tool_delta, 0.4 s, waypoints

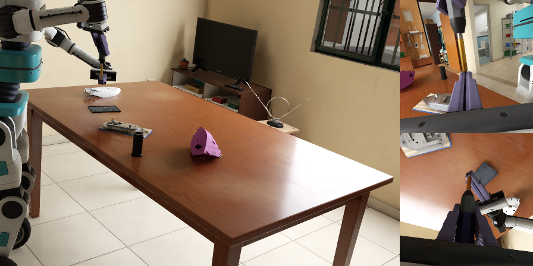R -405 408 2222, 26 88 39, -83 0 56, 29. L -411 551 2221, 11 1 -99, -99 0 -11, 2. Base. Camera 726, 4 32 95, 99 -12 0

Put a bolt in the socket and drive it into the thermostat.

R503500503500501500490 L505499498500501500498 B500500500
